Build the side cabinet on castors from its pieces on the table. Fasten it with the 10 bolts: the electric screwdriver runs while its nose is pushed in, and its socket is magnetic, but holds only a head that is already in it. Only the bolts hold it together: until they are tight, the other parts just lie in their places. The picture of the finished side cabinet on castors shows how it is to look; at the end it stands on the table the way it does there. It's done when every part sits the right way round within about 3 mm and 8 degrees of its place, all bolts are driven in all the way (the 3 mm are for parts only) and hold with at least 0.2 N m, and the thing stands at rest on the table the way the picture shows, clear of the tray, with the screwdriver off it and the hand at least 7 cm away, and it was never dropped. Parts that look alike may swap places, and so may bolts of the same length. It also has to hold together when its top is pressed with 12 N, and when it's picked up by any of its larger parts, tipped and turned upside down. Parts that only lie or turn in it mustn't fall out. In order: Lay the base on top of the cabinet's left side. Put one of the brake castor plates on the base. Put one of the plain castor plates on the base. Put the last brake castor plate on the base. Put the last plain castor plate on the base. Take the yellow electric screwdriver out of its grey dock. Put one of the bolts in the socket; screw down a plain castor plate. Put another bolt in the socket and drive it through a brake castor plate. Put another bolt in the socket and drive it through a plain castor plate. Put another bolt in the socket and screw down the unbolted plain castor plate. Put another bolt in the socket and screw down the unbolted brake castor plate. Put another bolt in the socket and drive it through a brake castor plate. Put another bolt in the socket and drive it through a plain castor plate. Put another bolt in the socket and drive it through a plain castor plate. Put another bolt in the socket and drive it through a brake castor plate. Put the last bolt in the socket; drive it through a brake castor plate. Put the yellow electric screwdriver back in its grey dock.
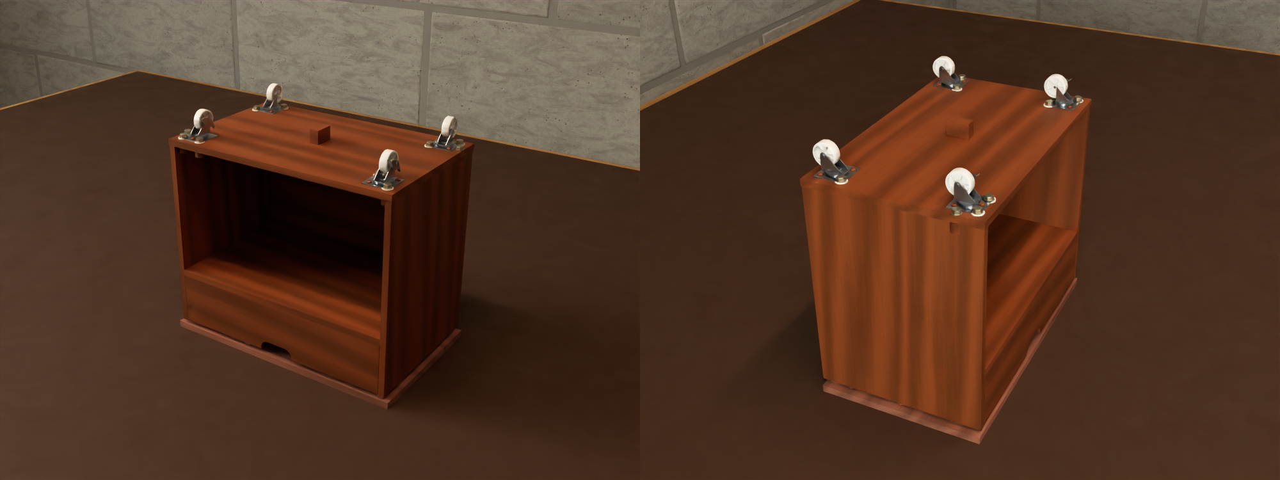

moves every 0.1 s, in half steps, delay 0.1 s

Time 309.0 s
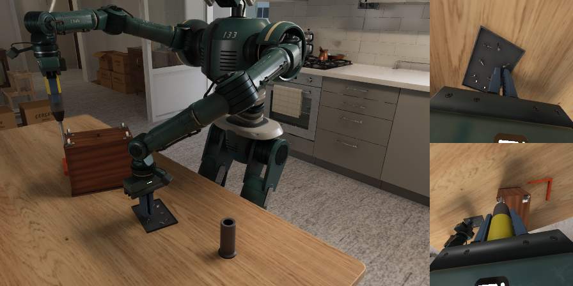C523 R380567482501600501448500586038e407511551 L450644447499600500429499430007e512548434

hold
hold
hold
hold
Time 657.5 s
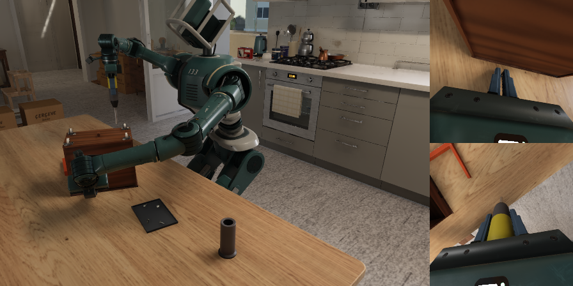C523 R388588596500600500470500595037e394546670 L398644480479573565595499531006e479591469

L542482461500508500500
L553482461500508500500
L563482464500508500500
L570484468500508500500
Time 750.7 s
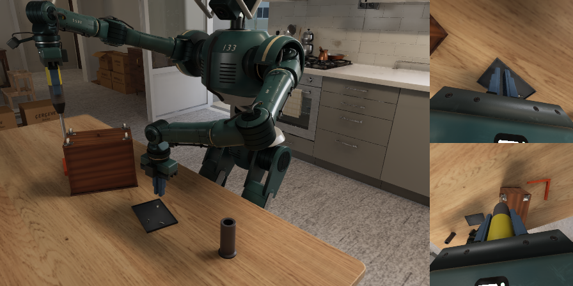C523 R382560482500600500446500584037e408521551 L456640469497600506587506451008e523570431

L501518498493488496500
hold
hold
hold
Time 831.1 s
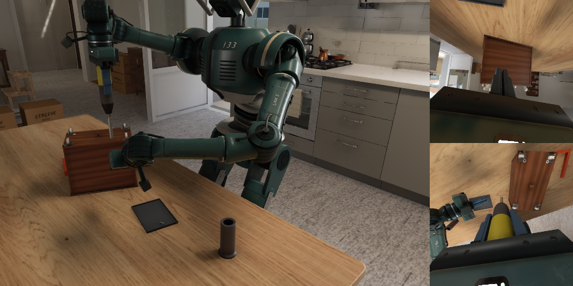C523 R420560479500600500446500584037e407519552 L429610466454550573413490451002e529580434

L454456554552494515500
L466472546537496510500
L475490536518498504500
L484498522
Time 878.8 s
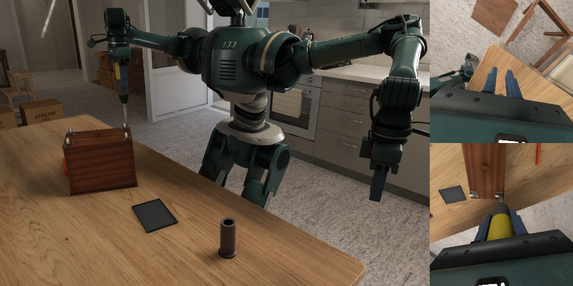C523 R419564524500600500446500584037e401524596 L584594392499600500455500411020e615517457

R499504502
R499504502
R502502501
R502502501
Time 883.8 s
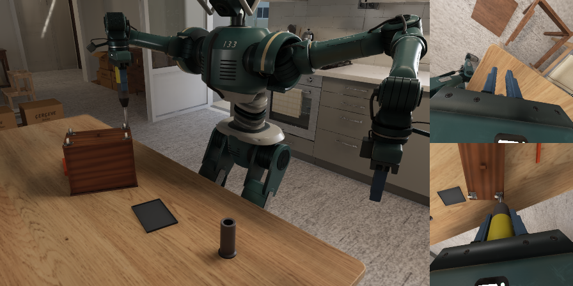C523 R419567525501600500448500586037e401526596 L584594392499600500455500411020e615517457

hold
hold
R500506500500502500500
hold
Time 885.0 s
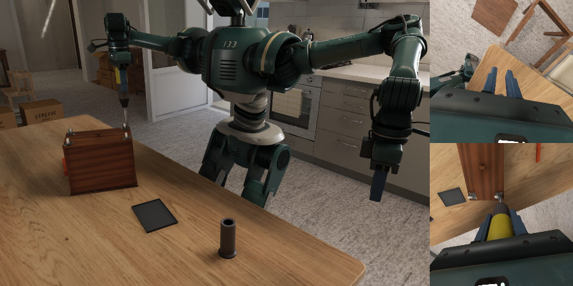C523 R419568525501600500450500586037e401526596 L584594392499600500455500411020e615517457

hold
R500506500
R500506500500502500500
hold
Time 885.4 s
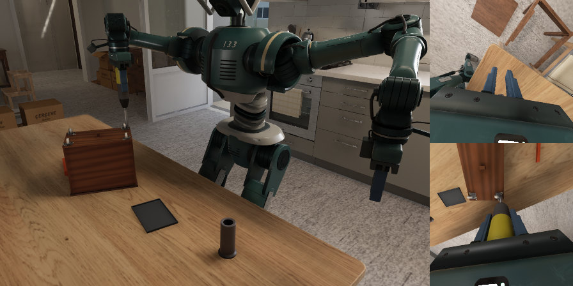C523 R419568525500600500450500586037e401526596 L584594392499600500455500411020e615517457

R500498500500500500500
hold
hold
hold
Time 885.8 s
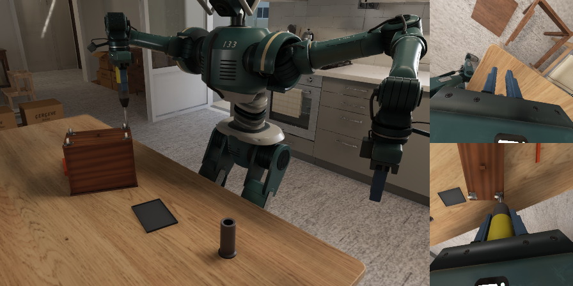C523 R419567525500600500449500586037e401526596 L584594392499600500455500411020e615517457

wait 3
R500500500
R500498500
R500498500500498500500
R500498500500494500500
R500496500500492500500
R500492500
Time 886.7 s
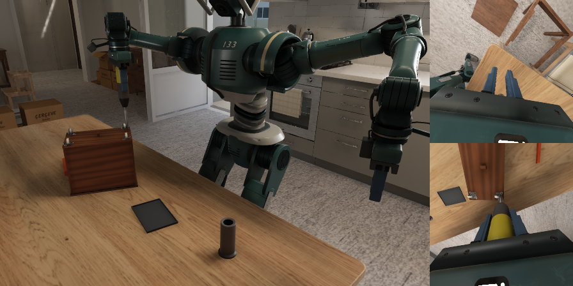C523 R419567525500600500447500585037e401526596 L584594392499600500455500411020e615517457

R500488500
R500482500
R500486500
hold
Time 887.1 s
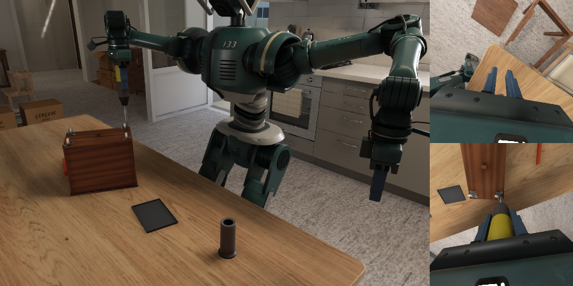C523 R419565525500600500446500584037e401525596 L584594392499600500455500411020e615517457

hold
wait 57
R501494498
R501482498
R503472505
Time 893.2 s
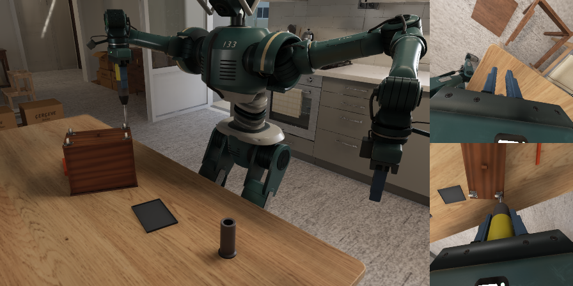C523 R419565525500600500446500584037e401525596 L584594392499600500455500411020e615517457

R513472519
R524482535
R534506545
R535524547
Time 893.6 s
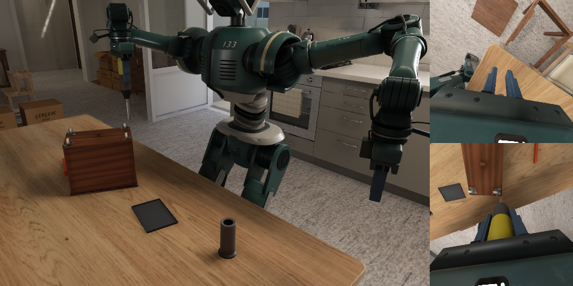C523 R422560529500600500446500584037e402524599 L584594392499600500455500411020e615517457

R526524536
R516514522
R508504509
hold
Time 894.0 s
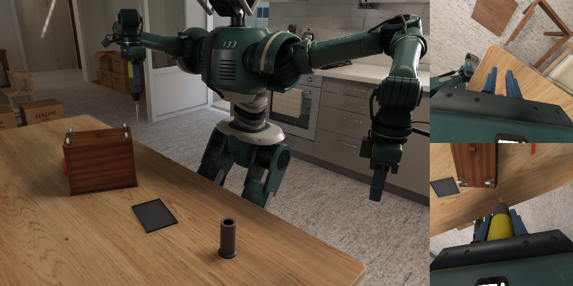C523 R428565536500600500446500584037e403527606 L584594392499600500455500411020e615517457

hold
R500498500
hold
B499504503
B496511510
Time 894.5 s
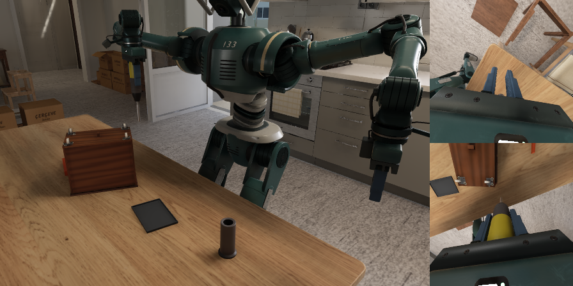C523 R428565537500600500446500584037e403527606 L584594392499600500455500411020e615517457

B492519517
B490525522
B488529525
B488530525
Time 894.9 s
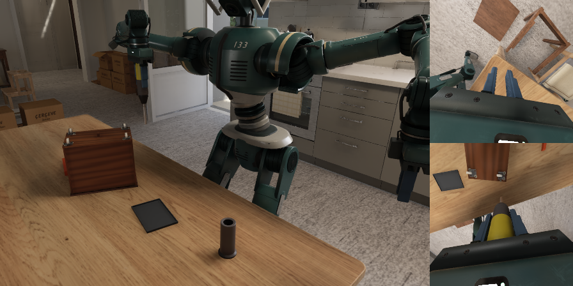C523 R437565527500600500441500581037e408527597 L601594392499600500460500408020e626517458

B489528524
B491523520
B493516515
B497508508
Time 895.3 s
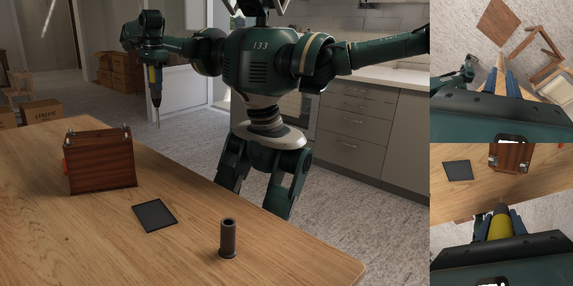C523 R450565516500600500436500577037e416527583 L623594392499600500466500406020e644517460

B500504504
B501508507
B502516514
B502524521
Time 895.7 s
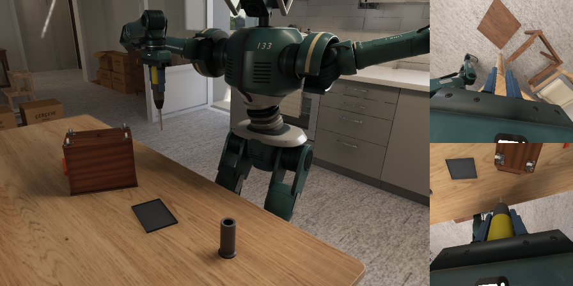C523 R453565512501600500434501575037e418527578 L628594392500600500469500405020e649517460

B502529525
B502530527
B502528526
B502524522
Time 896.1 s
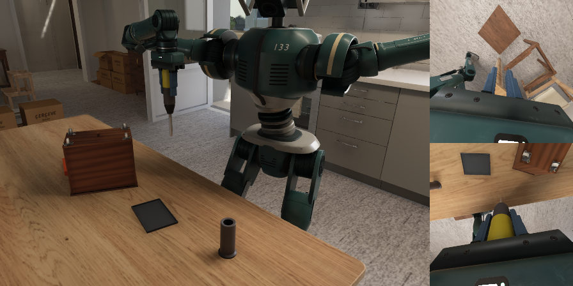C523 R465565496500600500428500570037e424527561 L649594390499600500476500403020e663517460

B502518516
B501511509
hold
hold
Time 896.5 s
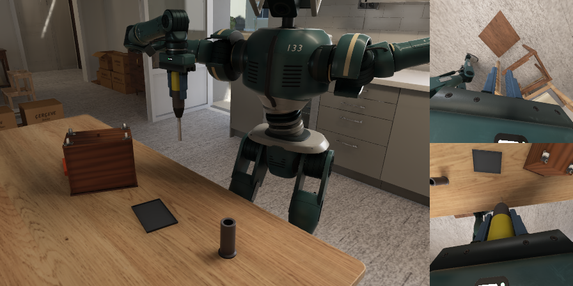C523 R472565488500600500426500567037e429527548 L660594390499600500480500402020e673517460

hold
hold
hold
hold
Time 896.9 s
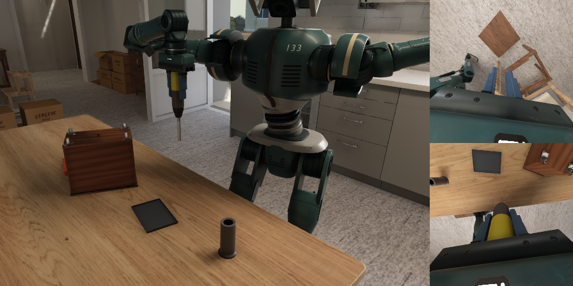C523 R471565488500600500426500567037e429527549 L659594390499600500480500402020e673517460

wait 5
R501498498
R509498486500502500500
R519500468
R533506446500504500500
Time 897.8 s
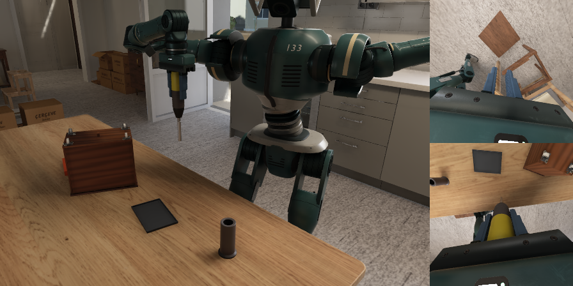C523 R472565487500600500426500567037e429526547 L660594390499600500480500402020e673517460

R544512426500508500500
R550512413500510500500
R552510408500510500500
R549510404498508499500
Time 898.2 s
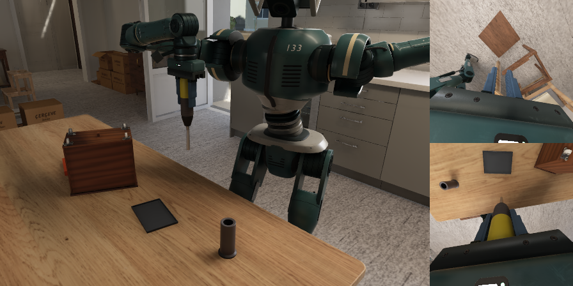C523 R481568472500600501430500571037e431524528 L660594390499600500480500402020e673517460

R545512403498508499500e542490406
R546512408497510501500
R547510410497510501500
R549510411498510499500
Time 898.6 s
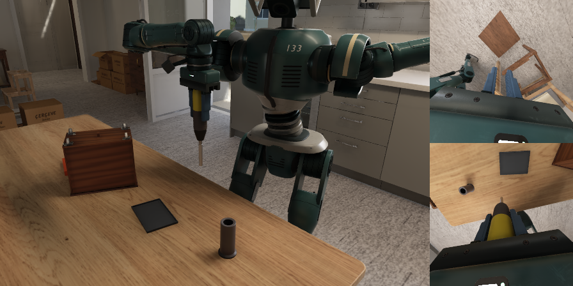C523 R491571451500600500435500576037e440522506 L660594390499600500480500402020e673517460

R547510408498510499500
R544512405498508499500
R543516409500508500500
R541524415500510500500
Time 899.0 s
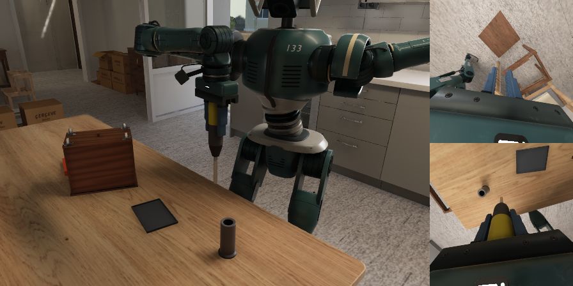C523 R501574431500600500440500580037e454523489 L660594390499600500480500402020e673517460

R539530422497508501500
R528534448497506501500
R514532477498504499500
R503520492
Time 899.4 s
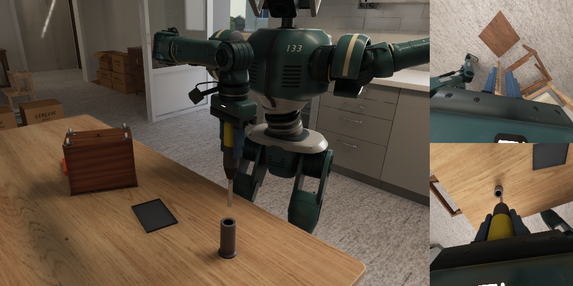C523 R510581415500600501445499584037e468528478 L660594390499600500480500402020e673517460

hold
hold
hold
hold
hold
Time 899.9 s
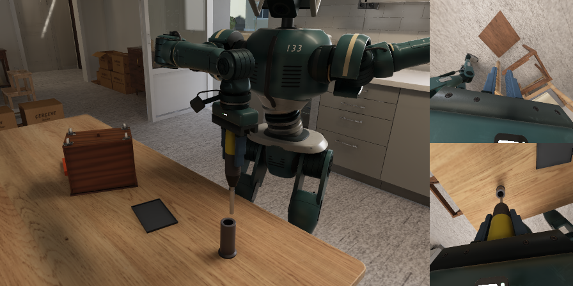C523 R510584414500600500446500584037e468529477 L660594390499600500480500402020e673517460

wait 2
R491502495
R480508489
R477522488
R478534489
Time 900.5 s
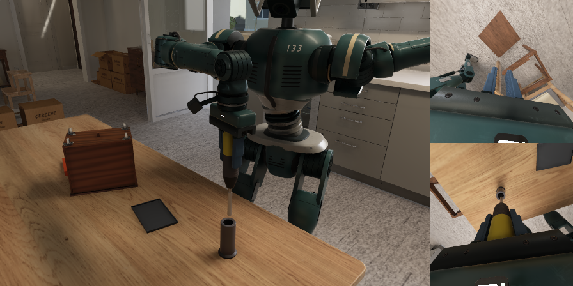C523 R508585413500600500446500584037e468530477 L660594390499600500480500402020e673517460

R487542494
R495542496
R497552501
R501570504
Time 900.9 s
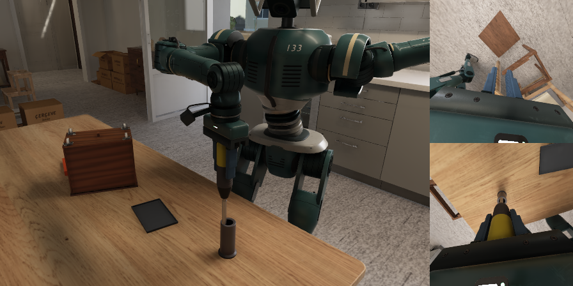C523 R505591411501600499446501584037e468533477 L660594390499600500480500402020e673517460

R505590504
R496504492500500500500
R496504492503500499500
hold
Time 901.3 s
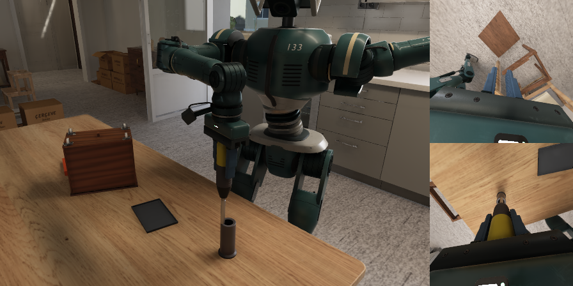C523 R505590412499600500446500584037e469533477 L660594391499600500480500402020e673517460

hold
hold
hold
hold
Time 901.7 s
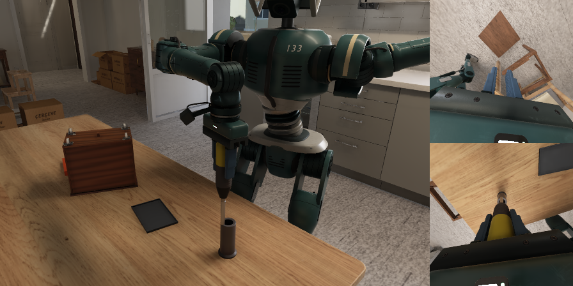C523 R505590411500600500446500584037e468533477 L660594390499600500480500402020e673517460

hold
R499506502
hold
hold
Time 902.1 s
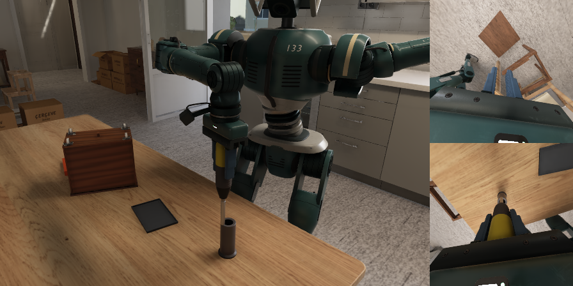C523 R505590411500600500446500584037e468533477 L660594390499600500480500402020e673517460

hold
hold
hold
hold
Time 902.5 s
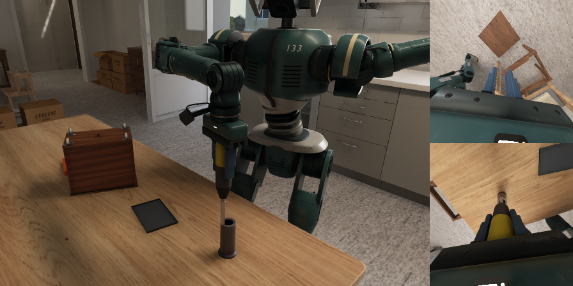C523 R505590411500600500446500584037e468533477 L660594390499600500480500402020e673517460

hold
hold
hold
hold
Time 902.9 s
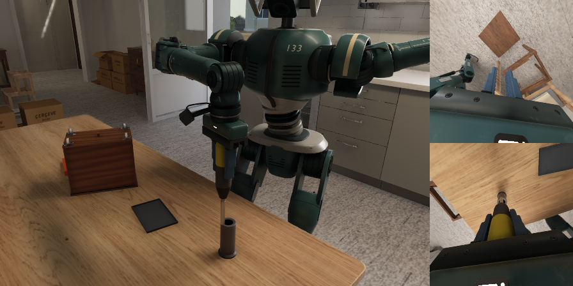C523 R505590411500600500446500584037e468533477 L660594390499600500480500402020e673517460

hold
hold
hold
hold
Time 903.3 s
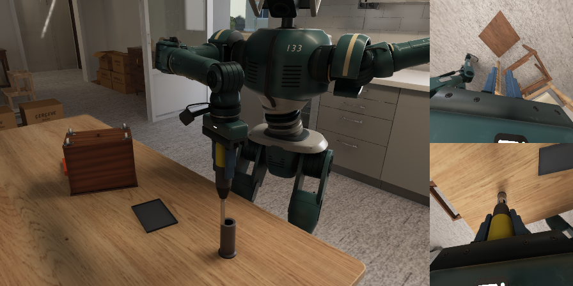C523 R505590411500600500446500584037e468533477 L660594390499600500480500402020e673517460

hold
hold
hold
hold
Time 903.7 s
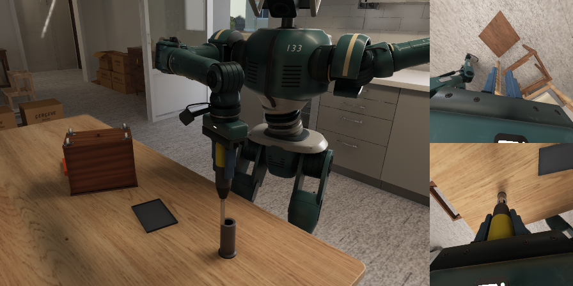C523 R505590411500600500446500584037e468533477 L660594390499600500480500402020e673517460

hold
hold
hold
hold
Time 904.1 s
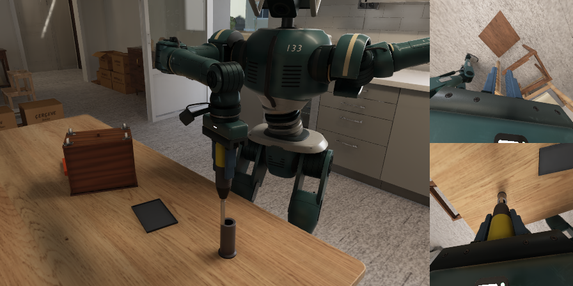C523 R505590411500600500446500584037e468533477 L660594390499600500480500402020e673517460

hold
R500504500
R500496500
R501490503
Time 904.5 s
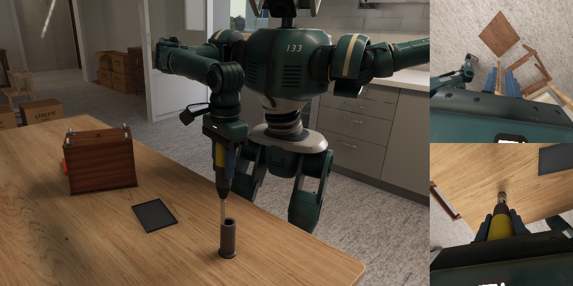C523 R505590411500600500446500584037e468533477 L660594390499600500480500402020e673517460

R507486504
R515480507 L500500500
R523478512
R523484512
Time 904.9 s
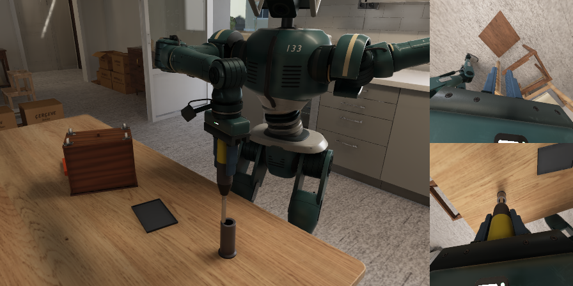C523 R506588411499600500446500584037e469531477 L660594390499600500480500402020e673517460

R513490506
hold
R499498502
hold
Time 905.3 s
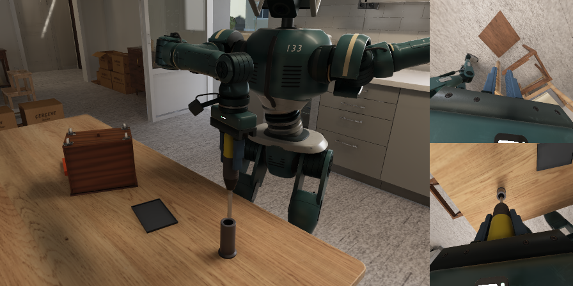C523 R509586413499600500446500584037e469530477 L660594390499600500480500402020e673517460

hold
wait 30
R498498499
R494500498
R492504497
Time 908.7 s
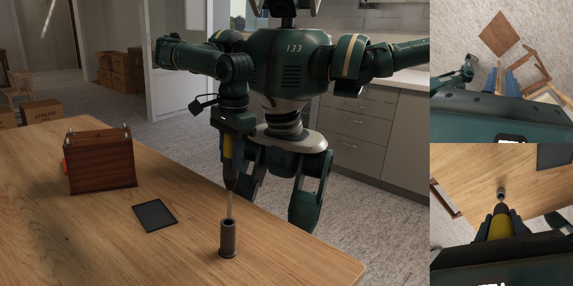C523 R509586413499600500446500584037e469530477 L660594390499600500480500402020e673517460

R496508499
R501508498
R501508498
R500508500
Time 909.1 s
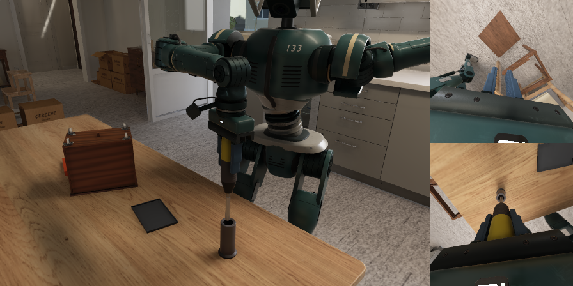C523 R508588413499600500446500584037e469531477 L660594390499600500480500402020e673517460

R501508503
R501506503
R501508503
R501510503
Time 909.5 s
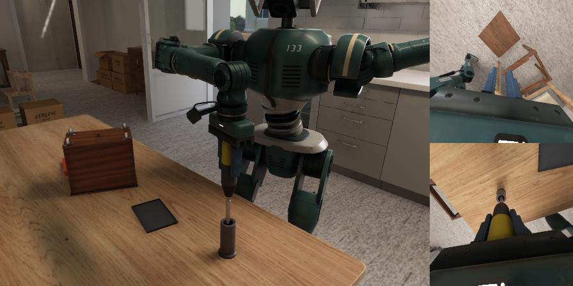C523 R508590413499600500446500584037e468532477 L660594390499600500480500402020e673517460

R500510500
R501508498
R501508498
R501508498
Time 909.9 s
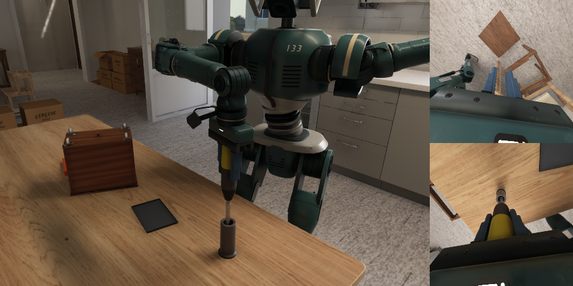C523 R508593413500600500446500584037e468534477 L660594390499600500480500402020e673517460

R500506500
R499506502
R499508502
R499510502
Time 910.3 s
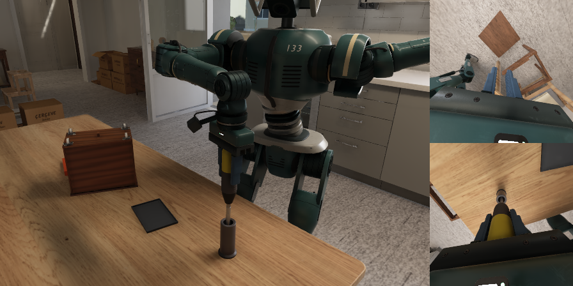C523 R508595413499600500446500584037e468535476 L660594390499600500480500402020e673517460

R499510502
R500508500
R502506501
R503508499
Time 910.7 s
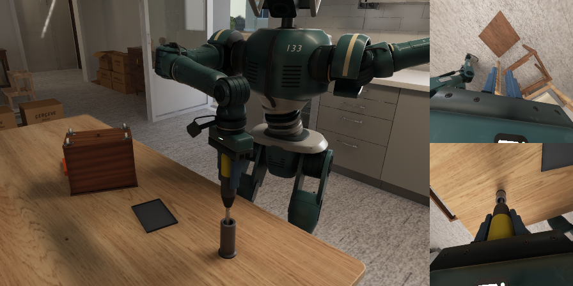C523 R508598413499600500446500584037e468536476 L660594390499600500480500402020e673517460

R503510499
R500508500
R499508502
R499508502
